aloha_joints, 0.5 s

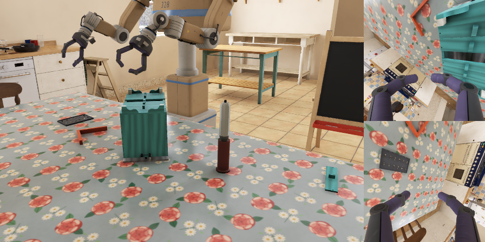R joints 27 18 -2 95 -59 -68 55, 551 -300 296, 66 5 -75, 73 18 66, 58, tips 0 -38 146, 0 37 147. L joints 30 -2 -6 84 -20 -71 -23, 594 166 298, 65 -17 -74, -42 74 -53, 23, tips 0 20 130, 0 -20 131. Torso joints 678. Base. Camera 1337 1073 494, -72 -61 -33, -64 77 -1
[0.522, -0.040, -0.110, 1.468, -0.356, -1.241, -0.409, 0.18, 0.000, 0.020, 0.130, 0.000, -0.020, 0.131, 0.463, 0.316, -0.038, 1.663, -1.037, -1.179, 0.954, 0.46, 0.000, -0.038, 0.146, 0.000, 0.037, 0.147, 0.678, 0.000, 0.000, 0.000]

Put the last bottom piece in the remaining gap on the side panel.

[0.518, -0.041, -0.098, 1.470, -0.363, -1.234, -0.412, 0.19, 0.000, 0.020, 0.130, 0.000, -0.020, 0.131, 0.465, 0.314, -0.040, 1.663, -1.038, -1.183, 0.956, 0.46, 0.000, -0.039, 0.146, 0.000, 0.038, 0.147, 0.678, 0.000, 0.071, 0.000]
